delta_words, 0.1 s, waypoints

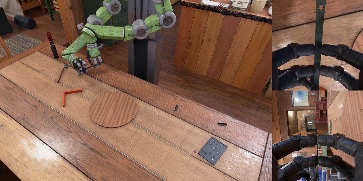R -346 778 1050, 65 1 -76, 0 100 2, 0, tips 18 -6 129, 18 6 130, -18 6 130, -18 -7 130. L -286 780 1113, -2 100 2, 66 3 -75, 4, tips 18 10 130, 18 -10 130, -18 -11 130, -18 10 130. Base. Camera 1710, 0 68 74, 100 0 0

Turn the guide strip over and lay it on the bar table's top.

R right 0 tipnear 1t500506495i500488492m500488492r500513491 L right 0 tipaway 0 open 17t500510501i500490501m500490501r500510501 B500499500
